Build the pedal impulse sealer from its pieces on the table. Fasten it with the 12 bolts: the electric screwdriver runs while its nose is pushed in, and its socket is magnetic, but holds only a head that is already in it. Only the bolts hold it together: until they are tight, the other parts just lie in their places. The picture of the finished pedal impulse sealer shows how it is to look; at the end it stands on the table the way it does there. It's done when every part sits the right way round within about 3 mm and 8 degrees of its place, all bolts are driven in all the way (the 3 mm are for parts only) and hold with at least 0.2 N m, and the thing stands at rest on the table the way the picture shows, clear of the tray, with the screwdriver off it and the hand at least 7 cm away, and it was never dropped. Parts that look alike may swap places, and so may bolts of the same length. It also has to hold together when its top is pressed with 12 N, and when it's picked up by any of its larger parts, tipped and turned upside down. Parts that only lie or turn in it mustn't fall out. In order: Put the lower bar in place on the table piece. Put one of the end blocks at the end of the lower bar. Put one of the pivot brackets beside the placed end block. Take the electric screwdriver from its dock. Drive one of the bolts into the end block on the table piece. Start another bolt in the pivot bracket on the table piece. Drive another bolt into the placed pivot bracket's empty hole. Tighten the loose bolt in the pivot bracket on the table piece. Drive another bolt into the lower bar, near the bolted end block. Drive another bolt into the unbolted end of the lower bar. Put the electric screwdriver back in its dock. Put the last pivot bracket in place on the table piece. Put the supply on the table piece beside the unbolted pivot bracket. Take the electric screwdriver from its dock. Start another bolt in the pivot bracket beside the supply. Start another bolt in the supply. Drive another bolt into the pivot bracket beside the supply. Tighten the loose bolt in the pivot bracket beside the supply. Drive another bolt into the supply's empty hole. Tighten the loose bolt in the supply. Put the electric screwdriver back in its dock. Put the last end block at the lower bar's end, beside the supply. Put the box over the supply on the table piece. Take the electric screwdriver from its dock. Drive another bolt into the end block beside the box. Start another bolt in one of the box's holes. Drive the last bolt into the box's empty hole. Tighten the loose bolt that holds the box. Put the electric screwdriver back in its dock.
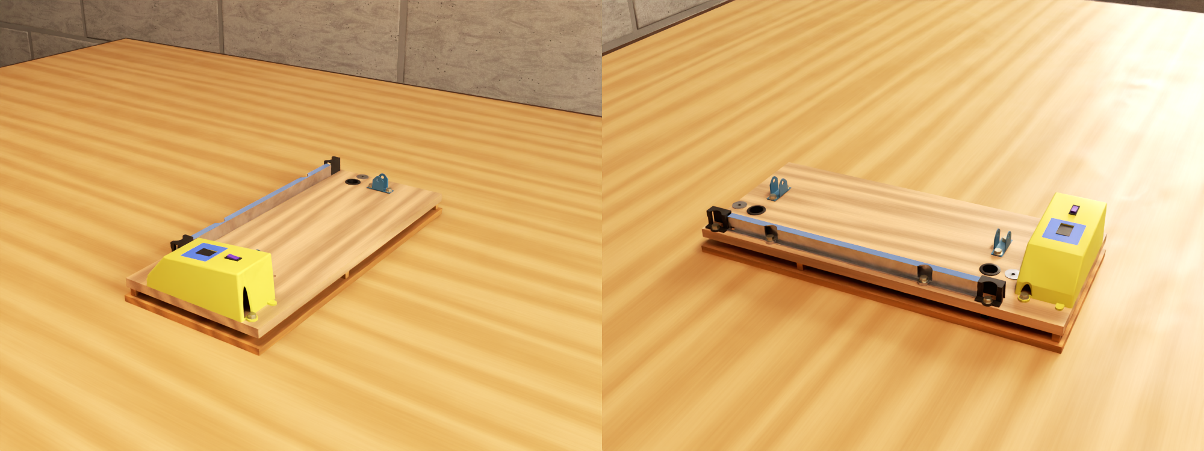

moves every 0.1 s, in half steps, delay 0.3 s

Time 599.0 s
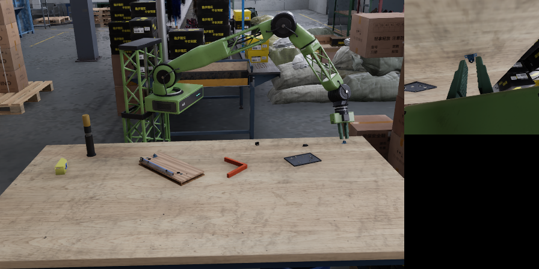C521 R680708738506591459597504523024e603561782

R503498502509466508500
R502498501509466508500
R500498500507466507500
R500496500506466509500
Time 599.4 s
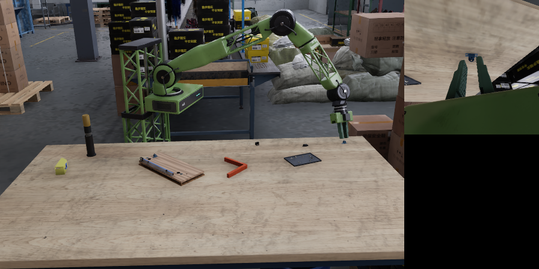C521 R680708739509594466587509548021e601559779

R502496501508466510500
R502498501509466508500
R500498500509466508500
R500498500506466509500
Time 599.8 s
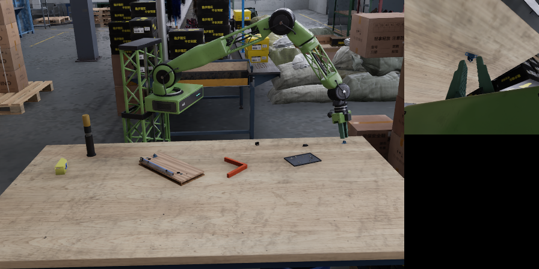C521 R681707739510596475569511572021e600558776

R502498501506466509500
R502498501508466510500
R501498498509466508500
R500500500507466507500
